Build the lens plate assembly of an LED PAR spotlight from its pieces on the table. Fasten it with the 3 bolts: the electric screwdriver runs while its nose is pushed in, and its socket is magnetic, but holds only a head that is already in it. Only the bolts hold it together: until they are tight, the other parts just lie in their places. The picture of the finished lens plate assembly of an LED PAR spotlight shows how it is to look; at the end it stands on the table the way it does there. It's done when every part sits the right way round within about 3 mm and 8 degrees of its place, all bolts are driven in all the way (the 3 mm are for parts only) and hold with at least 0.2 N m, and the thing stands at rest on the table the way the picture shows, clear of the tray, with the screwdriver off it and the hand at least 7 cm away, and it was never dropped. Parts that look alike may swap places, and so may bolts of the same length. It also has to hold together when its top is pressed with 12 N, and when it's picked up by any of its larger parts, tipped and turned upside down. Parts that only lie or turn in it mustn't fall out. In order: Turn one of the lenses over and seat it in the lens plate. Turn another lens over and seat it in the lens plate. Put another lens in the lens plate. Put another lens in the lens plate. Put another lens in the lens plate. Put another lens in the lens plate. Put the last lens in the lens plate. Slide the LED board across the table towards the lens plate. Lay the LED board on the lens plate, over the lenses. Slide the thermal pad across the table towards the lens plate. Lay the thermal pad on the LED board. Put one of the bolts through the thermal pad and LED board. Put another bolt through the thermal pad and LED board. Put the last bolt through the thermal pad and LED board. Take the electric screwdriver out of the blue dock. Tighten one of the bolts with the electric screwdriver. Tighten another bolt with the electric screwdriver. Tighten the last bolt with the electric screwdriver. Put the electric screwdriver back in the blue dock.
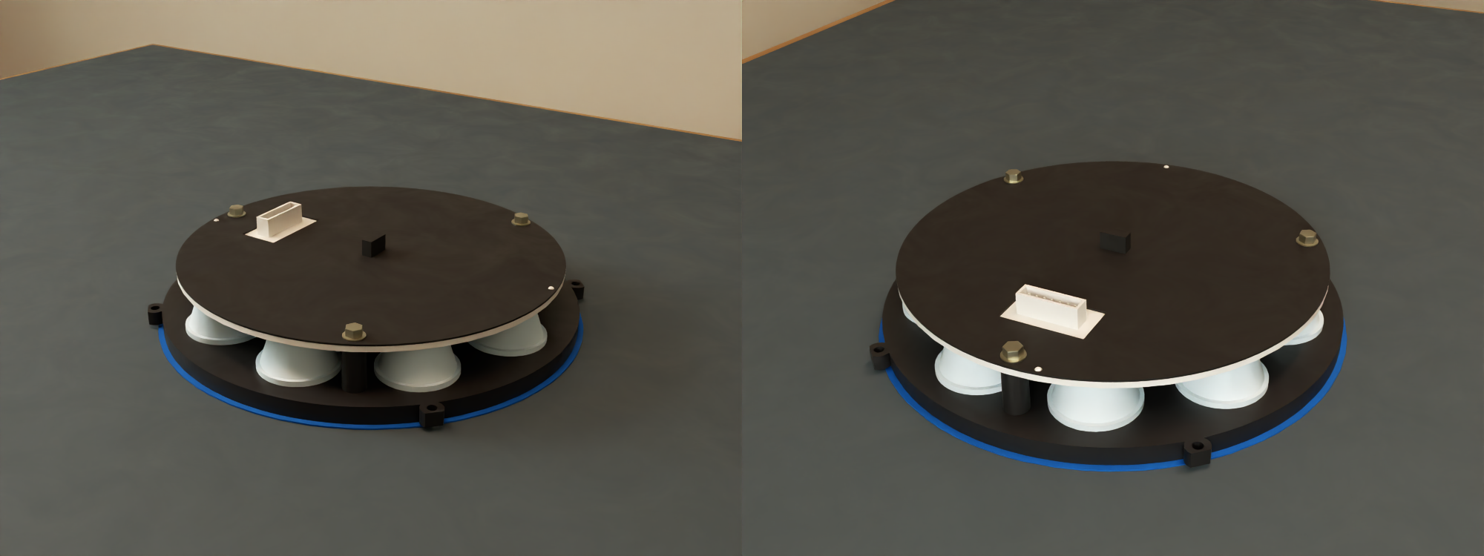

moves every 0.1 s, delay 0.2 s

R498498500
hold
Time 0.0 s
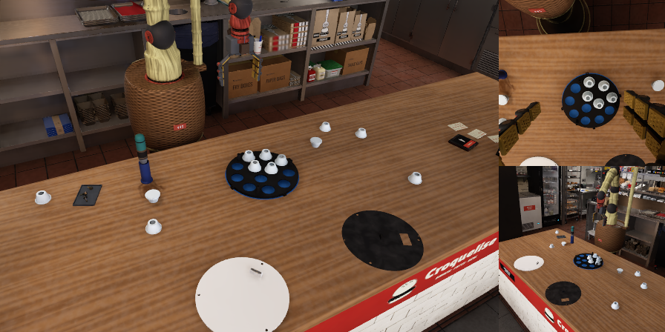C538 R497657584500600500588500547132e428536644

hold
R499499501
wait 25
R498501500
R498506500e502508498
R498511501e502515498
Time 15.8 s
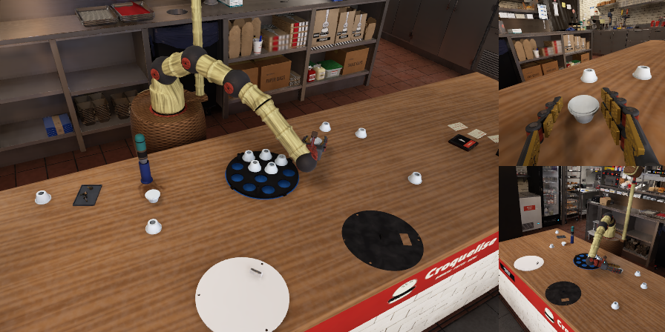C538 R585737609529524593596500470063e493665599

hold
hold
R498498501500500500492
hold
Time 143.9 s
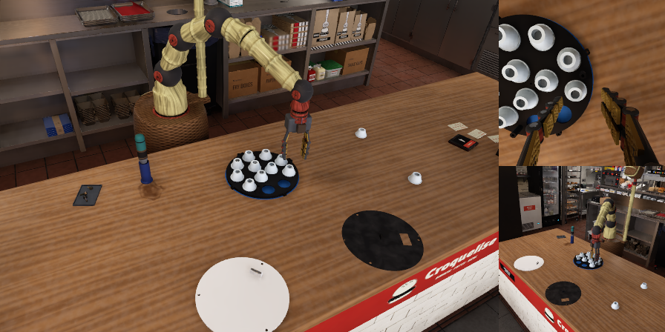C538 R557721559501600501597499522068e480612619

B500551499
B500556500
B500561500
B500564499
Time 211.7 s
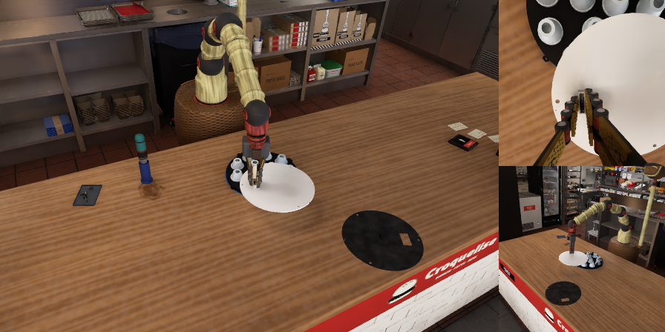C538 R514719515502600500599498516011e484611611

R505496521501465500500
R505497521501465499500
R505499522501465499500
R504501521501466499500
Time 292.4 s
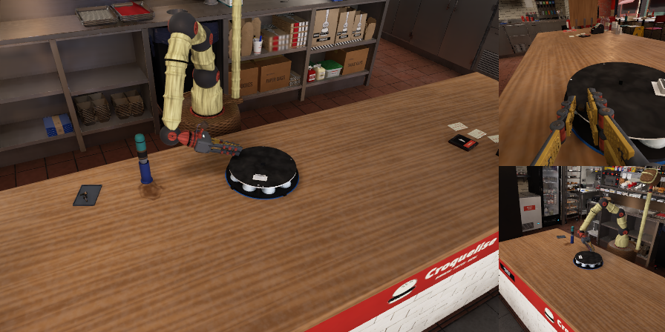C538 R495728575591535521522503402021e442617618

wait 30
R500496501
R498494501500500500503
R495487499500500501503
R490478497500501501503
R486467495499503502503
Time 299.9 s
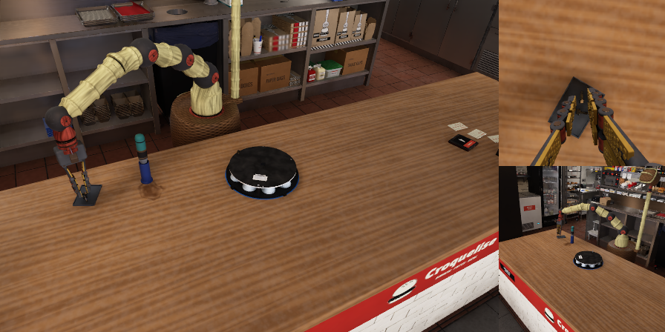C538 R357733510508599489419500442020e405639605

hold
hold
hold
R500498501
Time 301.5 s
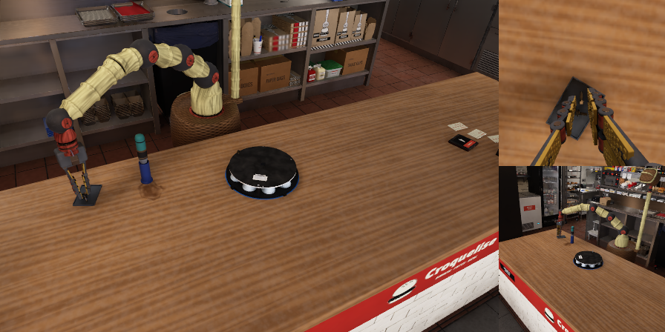C538 R357735510508599489420500440020e405640605

R500508502500498500500
R500505502500499500500
R501502501
R501499501
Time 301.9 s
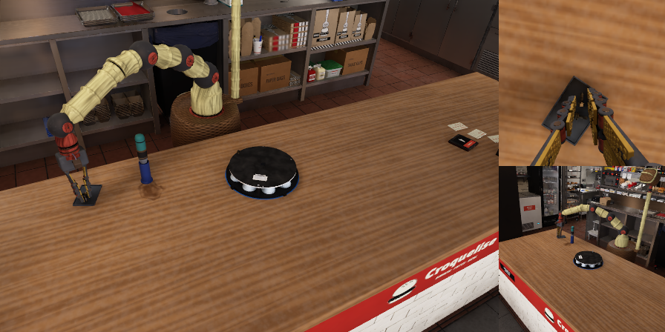C538 R357739510508599489423500436020e404641604

R501498501500500500480
hold
hold
hold
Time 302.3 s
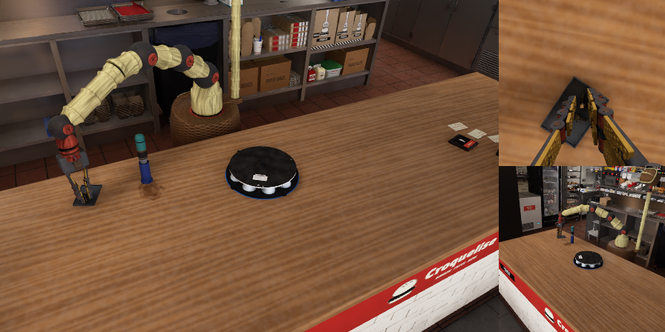C538 R357740510509599489423500436020e404641604

hold
hold
hold
hold
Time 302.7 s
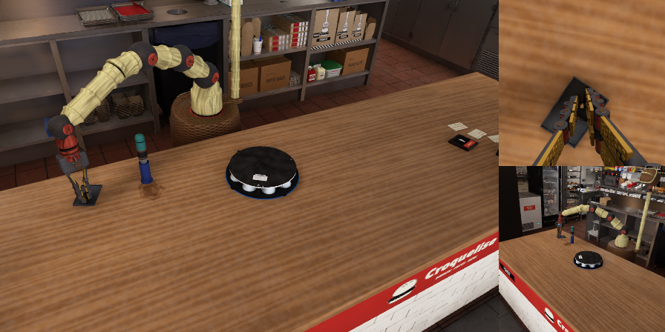C538 R357740510509599489423500436013e404641604

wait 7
R500496501
R501493501
R502489501
R504489501
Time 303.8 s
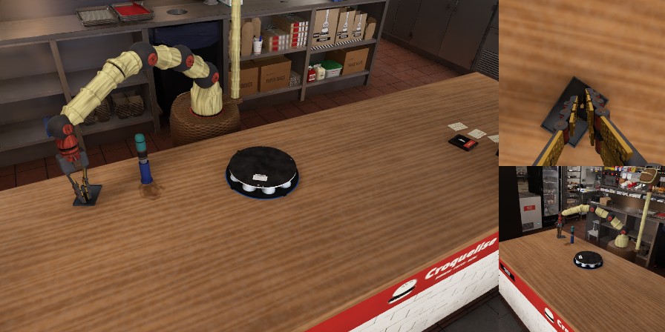C538 R357739510509599489423500436013e404641604

R506491500
R508496499
R507500499
R505504500
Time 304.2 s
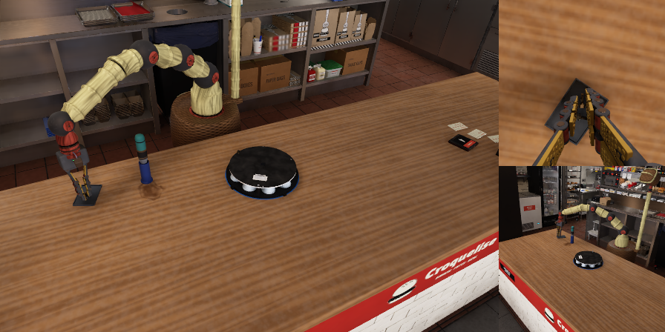C538 R359736509508599489423500436013e406640604

R502506501
R501505501
R500503501
hold
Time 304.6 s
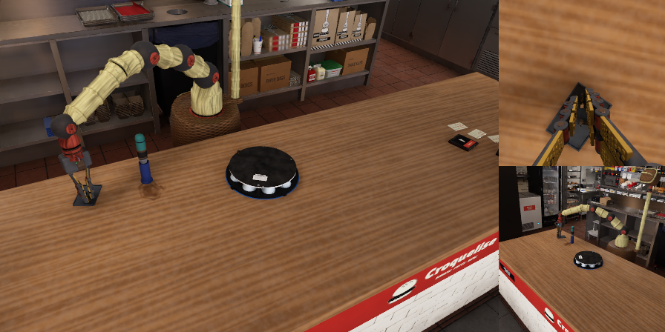C538 R361739509509599489423500436013e406641604

hold
hold
R501498501
hold
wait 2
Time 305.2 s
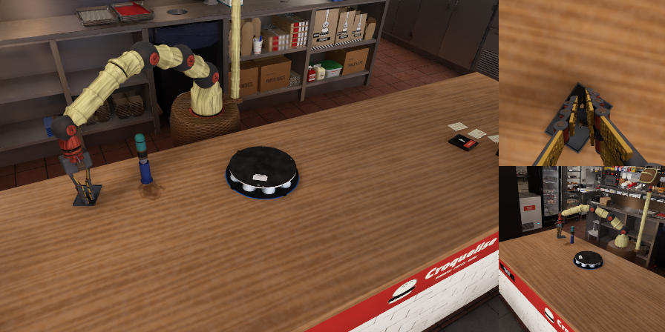C538 R361740509509599489423500436013e406641603

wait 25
R500498501500500500514
R500498501500500500506
hold
hold
hold
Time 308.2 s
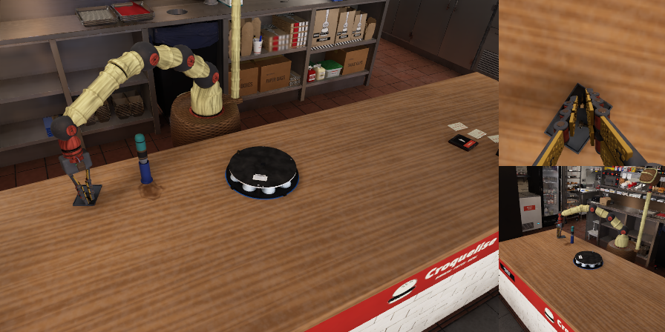C538 R361740508509599489423500436013e406641603

hold
R501496502
R502493502
R501490502500498501500
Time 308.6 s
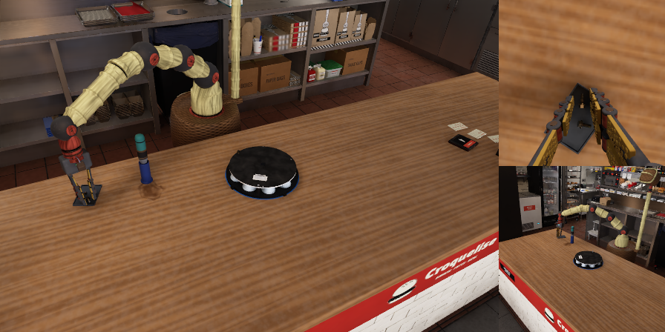C538 R361740509509599489423500436028e406641603

R500488502500494501500
R498488503501488502500
R497489505503482503500
R498492506503475504500
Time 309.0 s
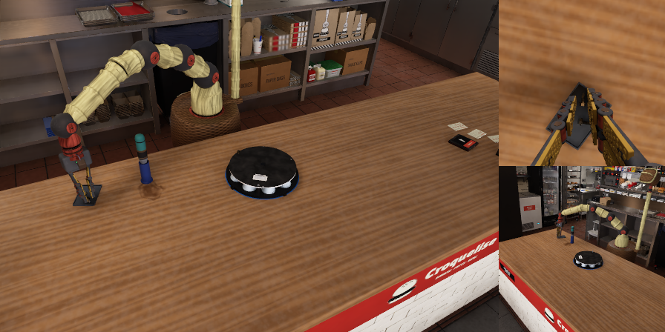C538 R361736509508599490427499432020e406640604

R497494507503470506500
R497497509503467507500
R497498509503467507500
R497498509502467507500
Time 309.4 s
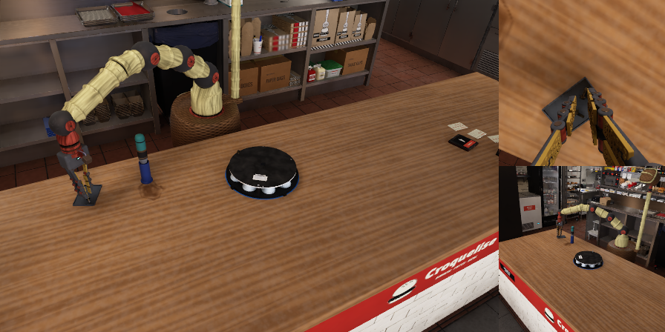C538 R359734511503600497458499409020e408640603

R497498509501467507500
R496498510500468507500
R496498509499471506500
R497499508499477505500
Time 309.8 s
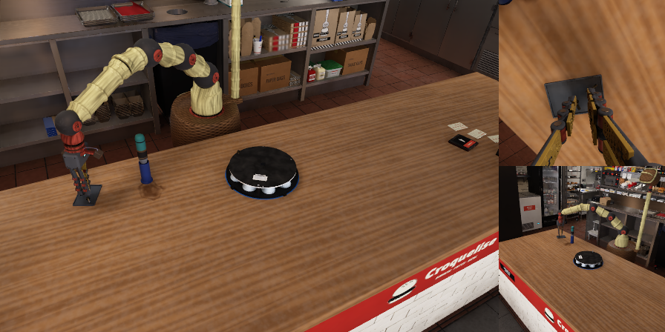C538 R358734514494600499506499400020e410635605

R498499506499485504500
R499498504499491502500
hold
hold
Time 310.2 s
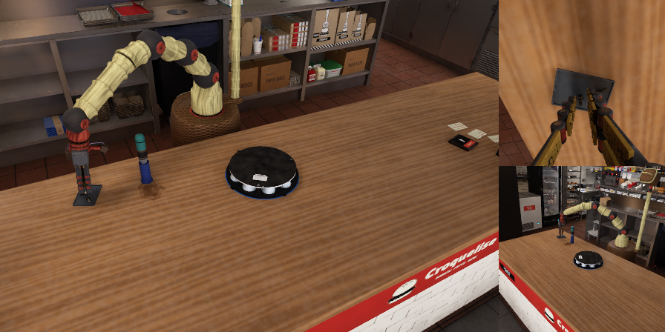C538 R356734517488599495535499406020e412631608

hold
hold
hold
hold
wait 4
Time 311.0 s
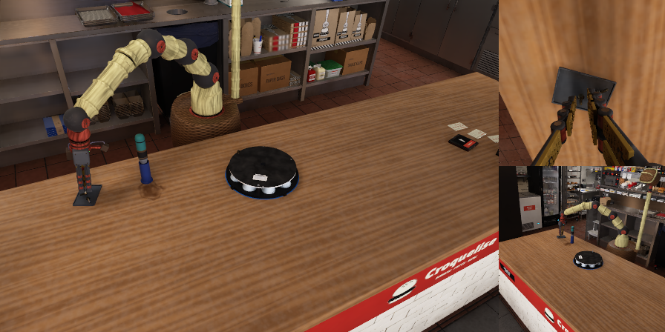C538 R356734517489599495537499407020e412631608

hold
R501499502
R500500502500501500500
R500503502500502500500
R500506502500503500500
R500509503500504500500
R500508503
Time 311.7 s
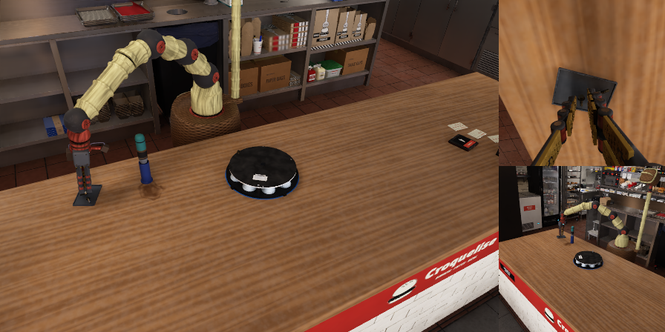C538 R356737517489599495534499406020e412632608

R500506502500501500500
R501503501
R501501501
hold
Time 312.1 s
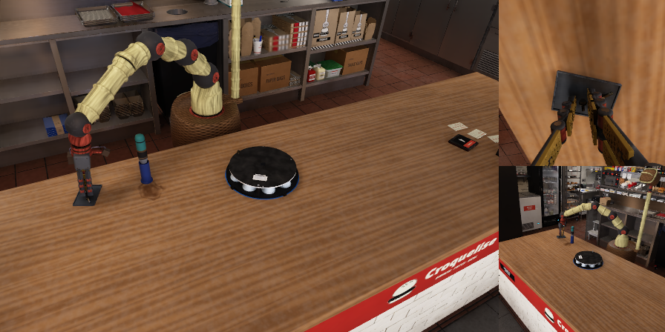C538 R356740518489599496532500405020e411633607

R500498501500500500480
hold
hold
hold
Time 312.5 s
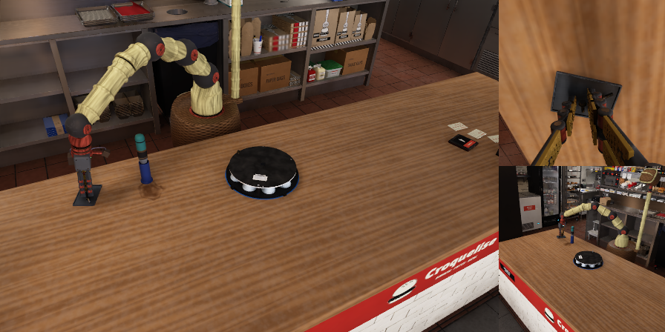C538 R356740518489599496532500405020e411633607

hold
hold
hold
hold
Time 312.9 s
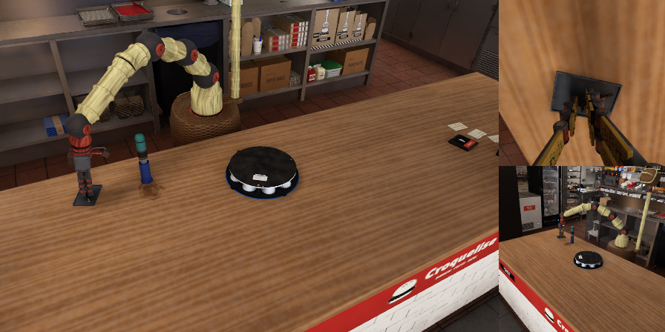C538 R356740518489599496532500405014e411633607

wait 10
R501496502
R501493502
R505488502
R511484502501500498500
R521483503502500495500
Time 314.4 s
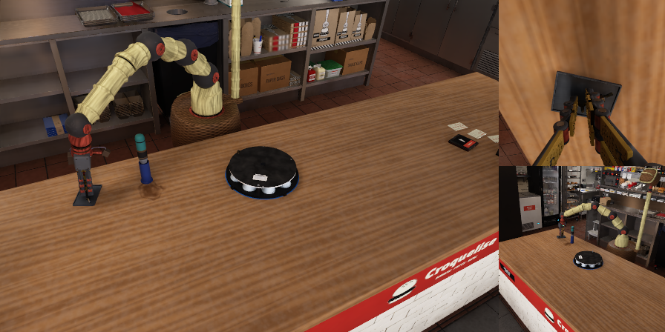C538 R357739518489599496532500405013e412632608

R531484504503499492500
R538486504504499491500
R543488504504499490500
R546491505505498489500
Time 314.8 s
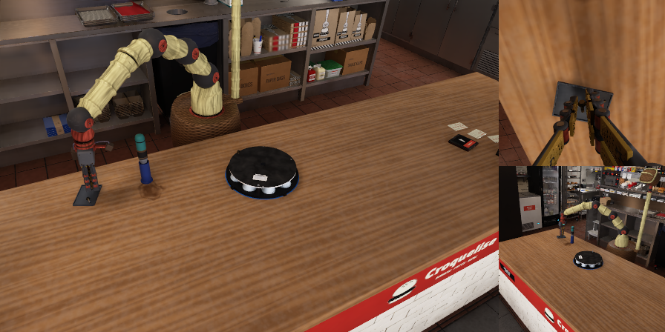C538 R367733518496600498533500405013e415629608

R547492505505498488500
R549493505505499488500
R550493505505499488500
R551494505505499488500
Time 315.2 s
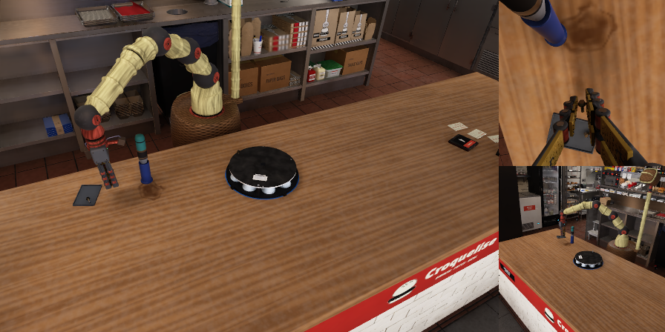C538 R386729519511599504535500406015e419628607

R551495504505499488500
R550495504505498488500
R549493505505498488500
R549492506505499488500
